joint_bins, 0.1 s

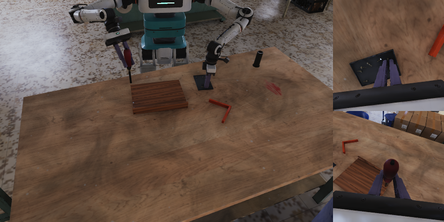R joints 68 63 -57 114 -108 64 -161, 566 -222 1024, 61 34 -72, 49 -87 0, 29. L joints 75 46 -95 96 79 -74 -46, 463 227 775, 0 -4 -100, 99 -13 0, 8. Torso joints 353. Base. Camera 1592 -123 1693, -71 6 -70, 9 100 0

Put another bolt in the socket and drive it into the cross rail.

128 128 128 128 128 128 128 2 128 128 128 128 128 128 128 0 128 128 128 128
